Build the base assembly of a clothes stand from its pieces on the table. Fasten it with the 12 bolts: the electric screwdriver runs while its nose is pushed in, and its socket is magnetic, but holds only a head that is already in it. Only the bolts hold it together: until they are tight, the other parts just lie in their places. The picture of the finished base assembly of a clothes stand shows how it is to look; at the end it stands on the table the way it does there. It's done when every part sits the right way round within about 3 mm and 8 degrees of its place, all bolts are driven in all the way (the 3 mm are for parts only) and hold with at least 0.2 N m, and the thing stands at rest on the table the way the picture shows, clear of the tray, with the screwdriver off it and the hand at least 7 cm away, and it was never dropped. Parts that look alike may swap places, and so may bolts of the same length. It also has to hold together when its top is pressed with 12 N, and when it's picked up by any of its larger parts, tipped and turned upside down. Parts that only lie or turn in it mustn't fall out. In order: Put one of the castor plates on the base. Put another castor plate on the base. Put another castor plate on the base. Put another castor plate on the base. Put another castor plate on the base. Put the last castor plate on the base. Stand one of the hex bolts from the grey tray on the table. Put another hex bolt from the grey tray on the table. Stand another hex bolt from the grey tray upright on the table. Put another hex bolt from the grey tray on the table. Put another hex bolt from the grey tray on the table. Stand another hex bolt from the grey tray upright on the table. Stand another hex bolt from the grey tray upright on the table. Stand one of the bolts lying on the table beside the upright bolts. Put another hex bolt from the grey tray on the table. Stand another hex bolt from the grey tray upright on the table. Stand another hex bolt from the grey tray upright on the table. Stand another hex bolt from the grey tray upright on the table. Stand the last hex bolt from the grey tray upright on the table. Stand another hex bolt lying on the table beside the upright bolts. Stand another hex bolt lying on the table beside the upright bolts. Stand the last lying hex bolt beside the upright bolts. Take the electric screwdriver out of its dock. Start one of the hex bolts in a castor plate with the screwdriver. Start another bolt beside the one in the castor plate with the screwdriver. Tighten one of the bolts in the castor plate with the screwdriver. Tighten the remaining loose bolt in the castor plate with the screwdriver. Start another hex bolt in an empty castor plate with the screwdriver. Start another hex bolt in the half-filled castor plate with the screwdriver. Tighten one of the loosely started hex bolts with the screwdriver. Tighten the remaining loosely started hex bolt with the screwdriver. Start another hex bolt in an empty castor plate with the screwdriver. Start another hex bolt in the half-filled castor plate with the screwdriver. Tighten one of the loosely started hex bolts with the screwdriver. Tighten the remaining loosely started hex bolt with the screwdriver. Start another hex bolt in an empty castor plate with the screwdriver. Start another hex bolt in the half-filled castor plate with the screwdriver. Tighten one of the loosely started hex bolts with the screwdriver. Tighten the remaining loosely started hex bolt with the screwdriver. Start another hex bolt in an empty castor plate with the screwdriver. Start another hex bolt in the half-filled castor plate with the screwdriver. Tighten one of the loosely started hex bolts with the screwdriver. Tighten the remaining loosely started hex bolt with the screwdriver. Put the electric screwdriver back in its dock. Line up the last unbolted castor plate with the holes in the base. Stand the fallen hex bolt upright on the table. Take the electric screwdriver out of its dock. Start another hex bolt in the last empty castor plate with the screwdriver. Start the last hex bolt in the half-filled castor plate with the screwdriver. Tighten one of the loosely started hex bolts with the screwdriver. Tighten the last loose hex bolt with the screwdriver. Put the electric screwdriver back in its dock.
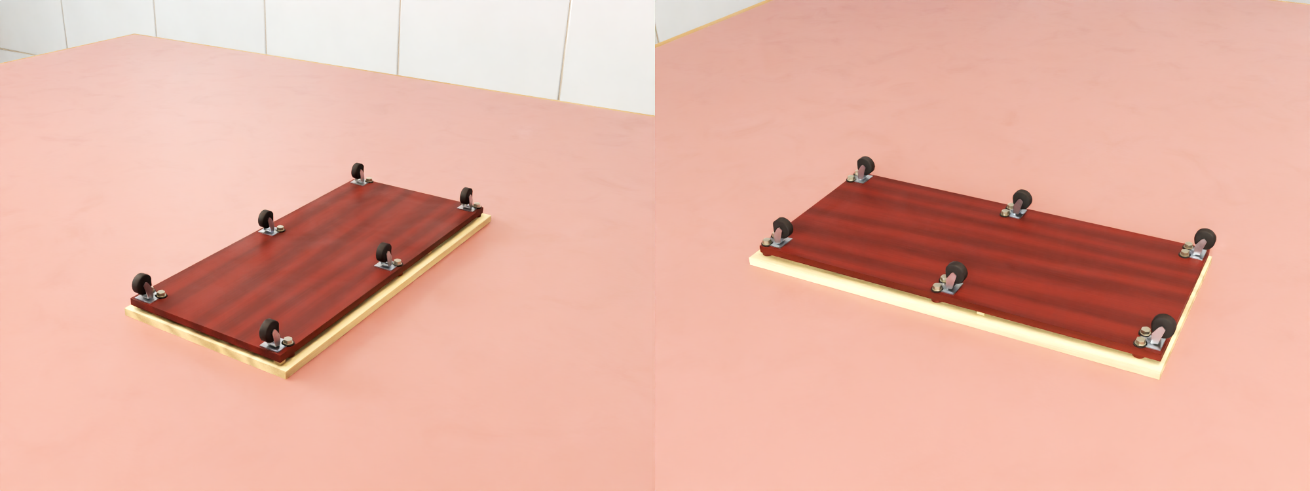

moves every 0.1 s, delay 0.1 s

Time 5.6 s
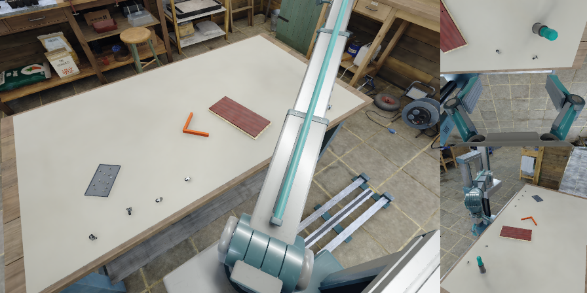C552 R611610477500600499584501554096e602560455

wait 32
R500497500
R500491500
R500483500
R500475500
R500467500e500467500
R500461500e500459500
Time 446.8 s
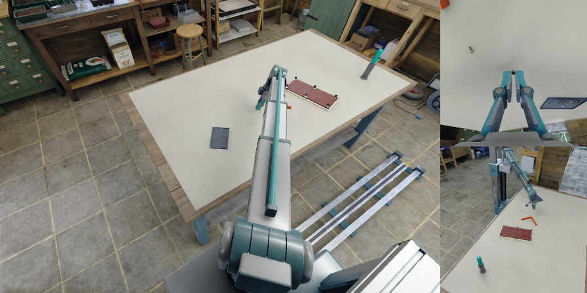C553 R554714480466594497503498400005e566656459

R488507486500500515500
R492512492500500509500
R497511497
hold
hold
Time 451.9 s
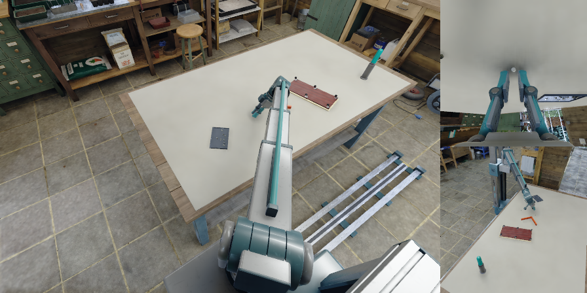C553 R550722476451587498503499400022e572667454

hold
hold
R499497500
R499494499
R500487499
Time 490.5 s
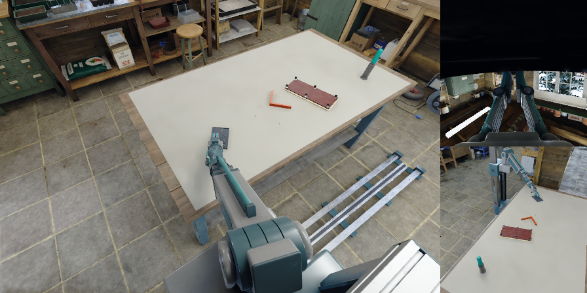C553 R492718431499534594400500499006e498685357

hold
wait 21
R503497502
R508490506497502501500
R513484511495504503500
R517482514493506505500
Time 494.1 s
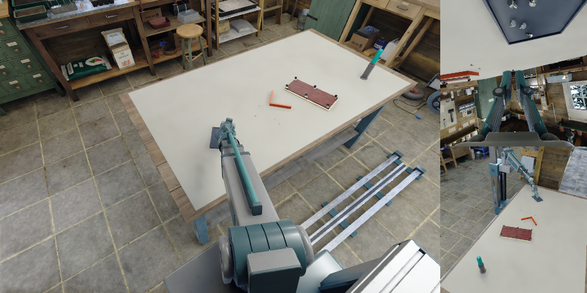C553 R512709446512558581404486524006e507668375

R547499540478519515500
R548500542476520516500
R549501542476521517500
R550502543476521517500
R551502543476522517500
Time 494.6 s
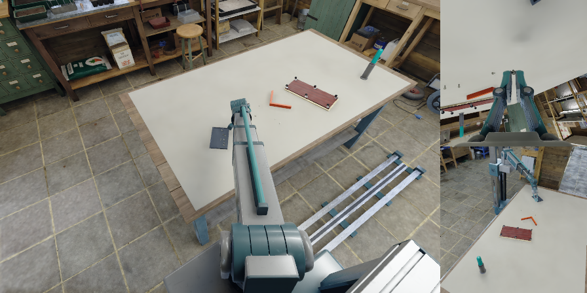C553 R531709461515582556418479553006e520658402

R552502542476522516500
R552502542476521516500
R552504541477520515500
R552504541478519515500
R549508539480518513500
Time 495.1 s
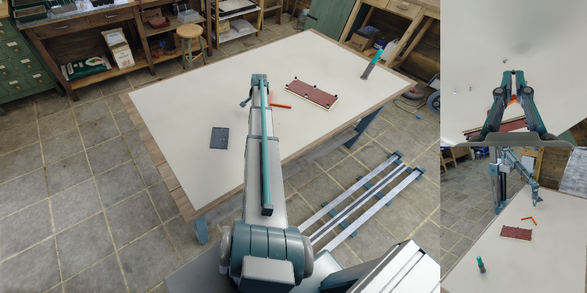C553 R551710477506597524442484580006e542651436

R545511536482516512500
R536517530485513510500
R529523524488510508500
R518526516492507505500
R510526509495504503500
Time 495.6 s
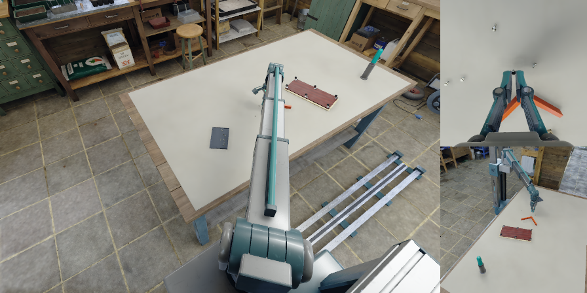C553 R567716490494600502460496592006e563654463

R504519504
R501511501
hold
R500501500
hold
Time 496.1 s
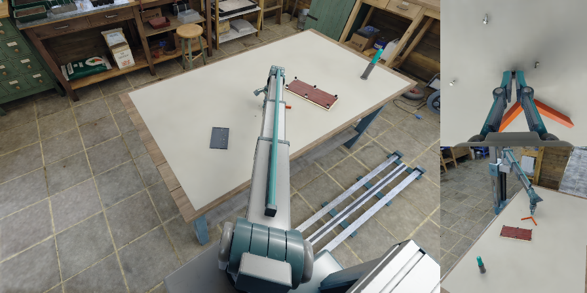C553 R568722491492600499463498593006e567661468

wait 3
R500501500
R500502500
hold
R500502500
R500502500
R500502500
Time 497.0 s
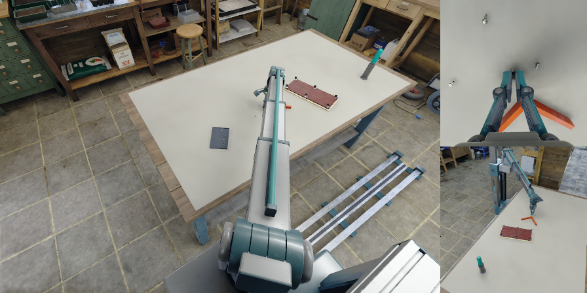C553 R568722491492600499463498593006e567661468

R500502500
R500502500
R500503500
R500500500
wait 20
R500499501
R500499501500501500514
R500499500500501500509
R500500500
hold
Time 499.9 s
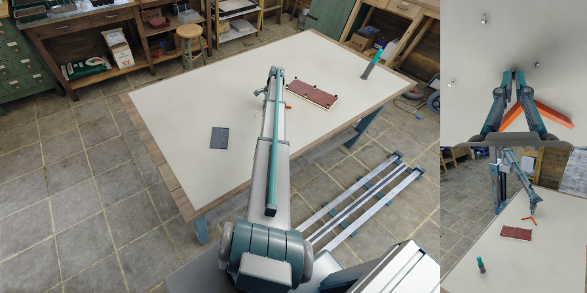C553 R568722491492600499463498593007e567661468

hold
R500499500
R500497500
R500494500
R500491500
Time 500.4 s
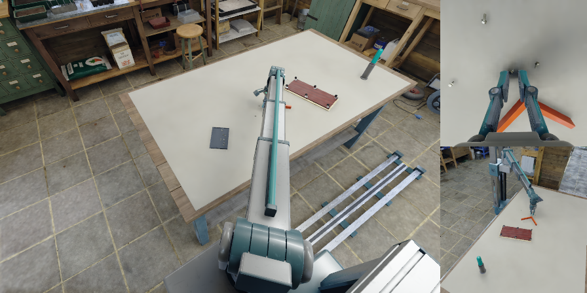C553 R568722491492600499464498593015e567661468

R499485499500502502500
R497480496501505504500
R492477491502512507500
R486478485503518511500
R480480479503526515500
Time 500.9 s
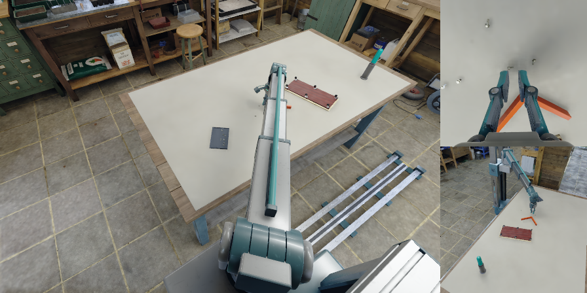C553 R567716491489599500468496595015e568656466

R477483475502531519505
R474487472501535521500
R472491471499538523500
R471494472497539525500
R472495473495539526500
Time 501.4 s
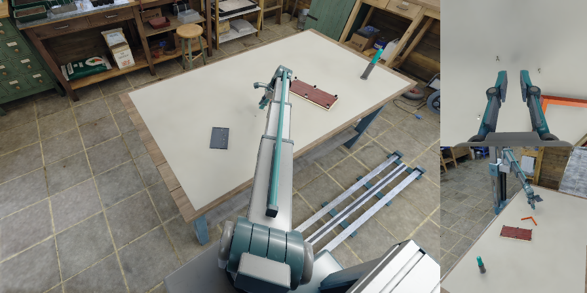C553 R558710481468594512510491599019e570653450

R474496474493538527497
R475497475492538527500
R475497475490537527500
R476497476489536528500
R477498477487535528500
